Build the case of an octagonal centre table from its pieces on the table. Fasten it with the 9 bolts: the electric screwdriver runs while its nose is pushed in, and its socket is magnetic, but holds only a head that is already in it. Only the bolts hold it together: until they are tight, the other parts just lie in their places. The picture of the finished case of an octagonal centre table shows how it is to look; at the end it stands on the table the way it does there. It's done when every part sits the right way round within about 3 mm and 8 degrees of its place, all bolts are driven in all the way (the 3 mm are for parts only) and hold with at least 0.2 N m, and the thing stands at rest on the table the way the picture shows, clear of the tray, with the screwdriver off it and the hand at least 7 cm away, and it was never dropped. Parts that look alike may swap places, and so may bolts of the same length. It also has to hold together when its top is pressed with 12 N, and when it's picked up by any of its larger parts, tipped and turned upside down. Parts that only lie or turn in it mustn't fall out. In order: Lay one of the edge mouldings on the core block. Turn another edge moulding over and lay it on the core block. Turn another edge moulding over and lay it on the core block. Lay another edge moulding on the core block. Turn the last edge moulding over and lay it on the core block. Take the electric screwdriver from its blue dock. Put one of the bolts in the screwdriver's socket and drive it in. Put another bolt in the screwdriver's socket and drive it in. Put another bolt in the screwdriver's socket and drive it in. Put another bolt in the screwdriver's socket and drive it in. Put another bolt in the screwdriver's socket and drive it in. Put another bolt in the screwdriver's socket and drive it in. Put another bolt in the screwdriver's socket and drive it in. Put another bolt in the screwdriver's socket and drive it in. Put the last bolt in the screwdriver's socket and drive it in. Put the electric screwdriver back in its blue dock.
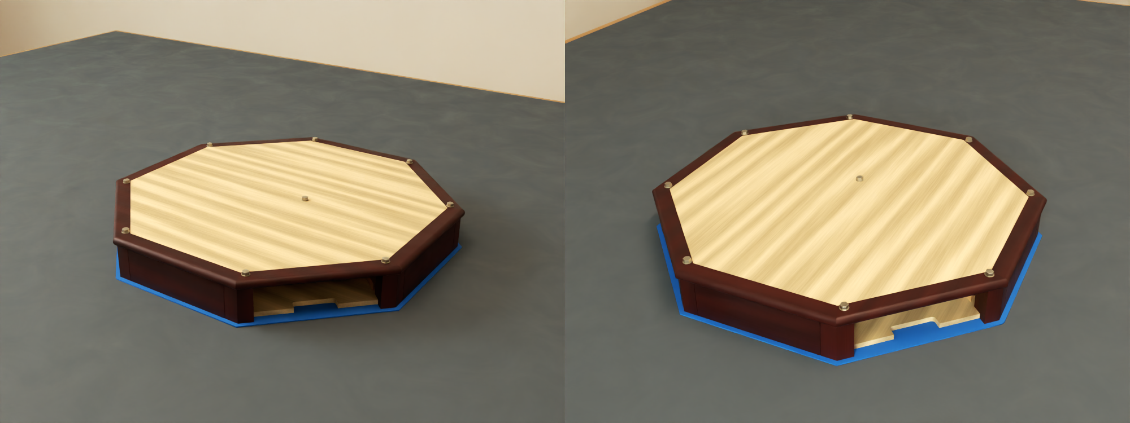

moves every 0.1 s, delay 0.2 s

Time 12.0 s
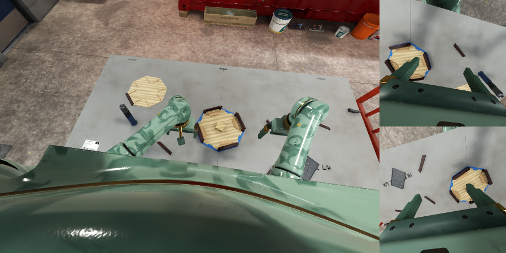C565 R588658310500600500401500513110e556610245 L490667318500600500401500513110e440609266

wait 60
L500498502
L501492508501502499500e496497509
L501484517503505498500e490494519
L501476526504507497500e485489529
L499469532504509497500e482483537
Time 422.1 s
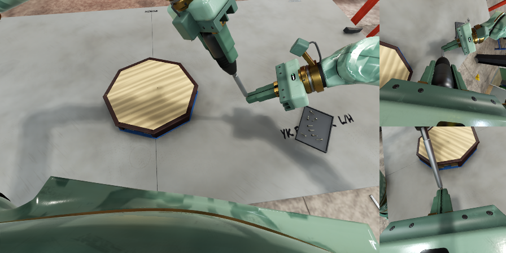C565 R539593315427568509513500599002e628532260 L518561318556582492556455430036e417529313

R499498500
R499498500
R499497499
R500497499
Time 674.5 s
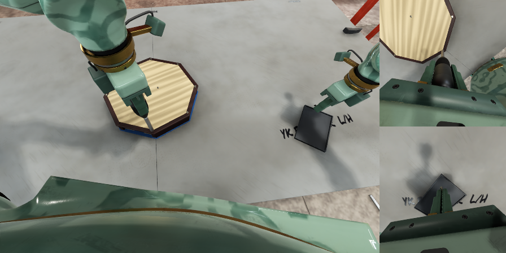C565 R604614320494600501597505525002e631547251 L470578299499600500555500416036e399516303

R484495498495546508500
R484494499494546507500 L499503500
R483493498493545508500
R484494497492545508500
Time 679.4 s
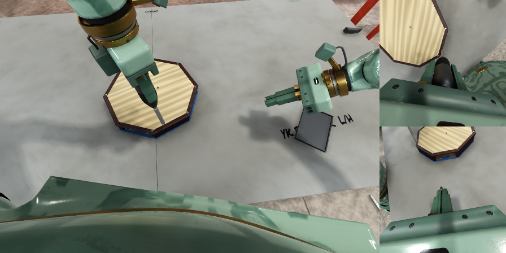C565 R553595313428569509513500599002e632536251 L479569303510599498557493418036e400515304

L533490513497496487500
R498500500 L534490513497496487500
R494502501 L535492514497496487500
R487504503 L535492514497496486500
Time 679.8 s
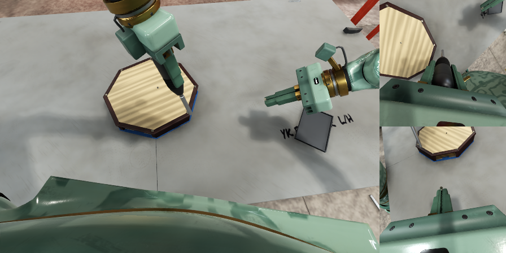C565 R553595313428569509513500599002e632536251 L494565309531595495560477423036e406520308

R479507505 L535493515497496486500
R477505506 L533494513497497487500
R483499504 L528495511497497490500
R490495502 L520495507498498492500
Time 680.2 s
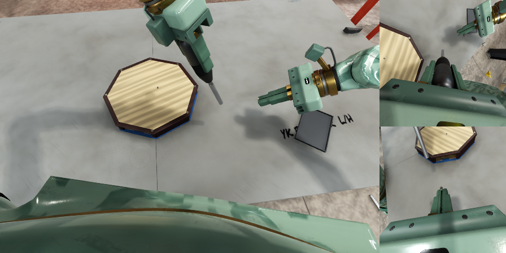C565 R546597315428569509513500599002e629537257 L509562316549587493558462428036e412527312

R495495500 L511496503
R497496499 L505498501500499498500
hold
hold
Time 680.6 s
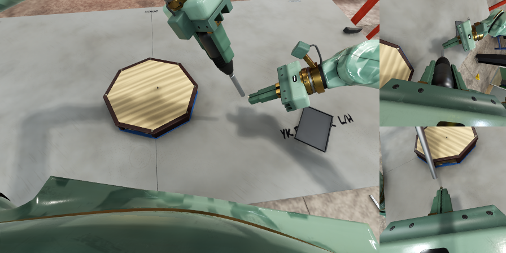C565 R542596316428569509513500599002e628537259 L517561318556582492556455430036e415529313

hold
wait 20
R498498499
R494496498e498495503
R492495497
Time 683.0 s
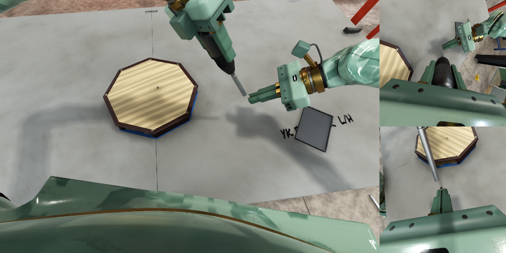C565 R542596316428568509513500599002e628536259 L517561319557582492556455431036e415529313

R492495497500500501500
R495496498
hold
R499498499
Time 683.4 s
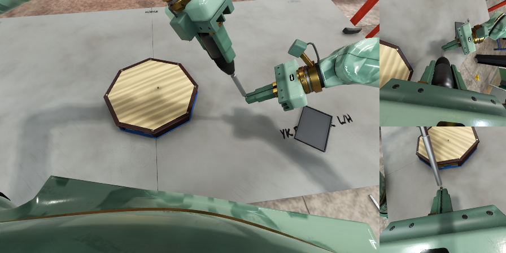C565 R539595315427568509513500599002e628535260 L517561319557582492556455431036e415530313

R499498499
R498497500
R498497500
R499497500
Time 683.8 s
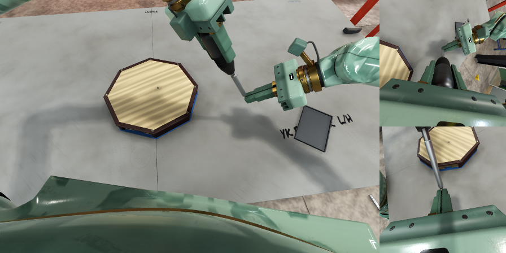C565 R538594315427568509513501599002e628535261 L517561319557582492556455431036e415530313

R501498499 L500499499500500499500
R502498499
R501498499
hold
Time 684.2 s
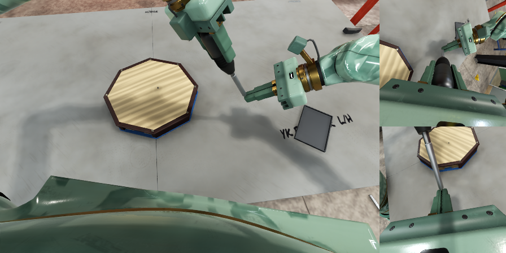C565 R538593316427568509513501599002e628535261 L517561319557582492556454431036e415530313

R498500500
hold
hold
hold
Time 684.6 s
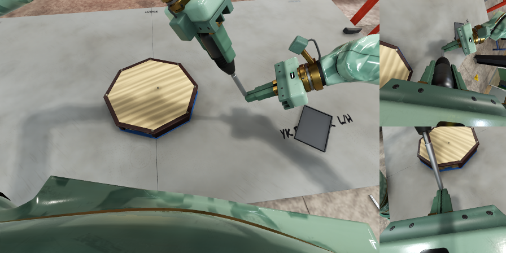C565 R538593316427568509513501599002e628535261 L517561319557582492556454431036e415530313

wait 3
L500499499501501500500
L500499499502503500500
L500499500505507499500
L500499499510515498500
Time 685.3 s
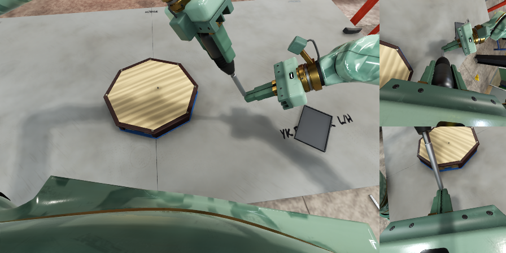C565 R538593316427568509513501599002e628535261 L517561319557582493555455430036e415530313

L501499499515521498500
L501499499518525497500
L500499499519527497500
L499499499519527497500
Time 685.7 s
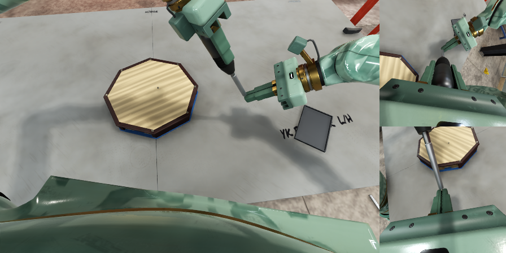C565 R538593316427568509513501599001e628535261 L517561319557582493535468412036e415529313

L500499499519527497500
L500499499519528497500
L500499499520528497500
L500499499520527497500
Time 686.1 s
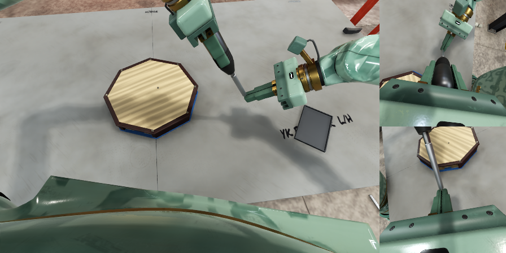C565 R538593316427568509513501599001e628535261 L517561319557582493495494400036e415528313

L500499499516523498500
L500499499506509499500
L500499499497496500500
L500499499493489501500
